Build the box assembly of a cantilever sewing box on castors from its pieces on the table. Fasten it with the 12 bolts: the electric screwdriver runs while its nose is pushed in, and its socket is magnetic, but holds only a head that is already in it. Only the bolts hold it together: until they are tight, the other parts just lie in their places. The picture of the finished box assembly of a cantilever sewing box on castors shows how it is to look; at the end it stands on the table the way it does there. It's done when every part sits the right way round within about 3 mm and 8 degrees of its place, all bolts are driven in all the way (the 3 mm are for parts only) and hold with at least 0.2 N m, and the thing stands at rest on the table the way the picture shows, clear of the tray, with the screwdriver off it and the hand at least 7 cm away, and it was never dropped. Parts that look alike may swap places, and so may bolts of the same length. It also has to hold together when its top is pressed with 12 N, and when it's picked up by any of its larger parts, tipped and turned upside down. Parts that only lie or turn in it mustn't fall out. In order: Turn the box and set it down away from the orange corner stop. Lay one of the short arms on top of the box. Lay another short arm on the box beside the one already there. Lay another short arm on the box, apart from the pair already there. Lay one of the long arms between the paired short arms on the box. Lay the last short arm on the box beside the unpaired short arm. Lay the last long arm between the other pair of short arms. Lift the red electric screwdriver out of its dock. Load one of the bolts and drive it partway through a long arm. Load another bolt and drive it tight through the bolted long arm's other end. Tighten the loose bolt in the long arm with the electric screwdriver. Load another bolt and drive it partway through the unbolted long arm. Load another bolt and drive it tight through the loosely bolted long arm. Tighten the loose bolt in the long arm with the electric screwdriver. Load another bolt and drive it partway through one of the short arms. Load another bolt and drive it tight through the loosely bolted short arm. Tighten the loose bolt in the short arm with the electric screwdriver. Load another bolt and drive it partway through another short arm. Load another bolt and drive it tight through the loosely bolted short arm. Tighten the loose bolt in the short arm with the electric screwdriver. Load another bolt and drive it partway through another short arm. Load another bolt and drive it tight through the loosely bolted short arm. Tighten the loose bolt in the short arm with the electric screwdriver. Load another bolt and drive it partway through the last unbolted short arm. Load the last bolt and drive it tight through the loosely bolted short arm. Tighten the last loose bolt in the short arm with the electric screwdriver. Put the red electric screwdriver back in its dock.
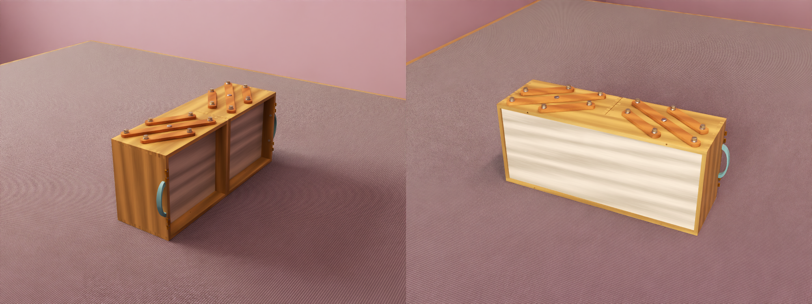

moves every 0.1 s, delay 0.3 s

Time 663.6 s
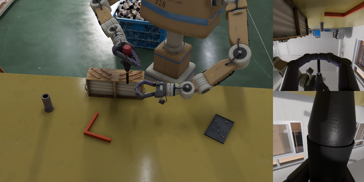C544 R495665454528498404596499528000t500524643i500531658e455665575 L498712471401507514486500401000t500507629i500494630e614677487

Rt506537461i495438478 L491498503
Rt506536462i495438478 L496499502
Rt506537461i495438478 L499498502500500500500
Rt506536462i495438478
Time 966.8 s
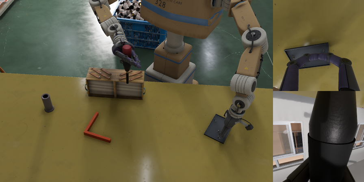C544 R495665454528500404596500528000t500524642i500531657e454662575 L601745435493600506435500424000t500507630i500493630e621652479

Rt511533466i490438477 L463483516508479514500
Rt511533466i490438477 L461484517509479515500
Rt511533466i490438477 L459485518509481515500
Rt511533466i490438477 L459485518509484516500
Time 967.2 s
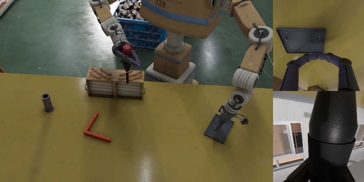C544 R495665454528500404596500528000t500524642i500531657e454662575 L590740439477597508454497411000t500507630i500493630e626650480

Rt511533466i490438477 L460486518507489516500
Rt511533466i490438477 L459487518506493517500
Rt511533466i490438477 L459487518505496518500
Rt511533466i490438477 L461487518504498518500
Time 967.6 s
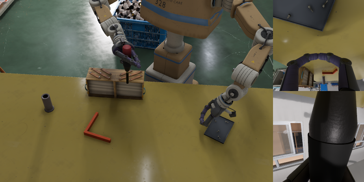C544 R495665454528500404596500528000t500524642i500531657e454662575 L573734445455589511478501402000t500507630i500493630e632653481

Rt511533466i490438477 L461487518503499518500
Rt511533466i490438477 L460487519502500519500
Rt511533466i490438477 L460487518502500519500
Rt511533466i490438477 L459487518503499518500
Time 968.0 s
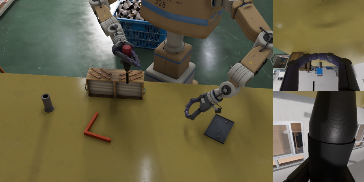C544 R495665454528500404596500528000t500524642i500531657e454662575 L555729451435575513483502401000t500507630i500493630e635658483

Rt511533466i490438477 L459488518503499518500
Rt511533466i490438477 L458488519502499518500
Rt511533466i490438477 L458488519502499518500
Rt511533466i490438477 L457487518503499518500
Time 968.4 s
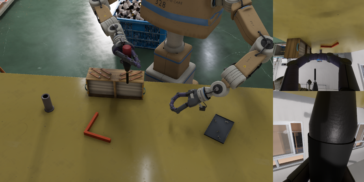C544 R495665454528500404596500528000t500524642i500531657e454662575 L538724458418556515483502401000t500507630i500493630e635665485

Rt511533466i490438477 L457487517503499518500
Rt511533466i490438477 L457486517502498518500
Rt511533466i490438477 L458486518502498518500
Rt511533466i490438477 L459487518502499517500
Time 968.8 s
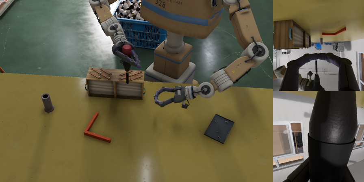C544 R495665454528500404596500528000t500524642i500531657e454662575 L520718464407533516484501401000t500507630i500493630e629674487

Rt511533466i490438477 L463489516502499514500
Rt511533466i490438477 L468491513502499511500
Rt511533466i490438477 L475494509501499507500
Rt511533466i490438477 L482496506500499503500
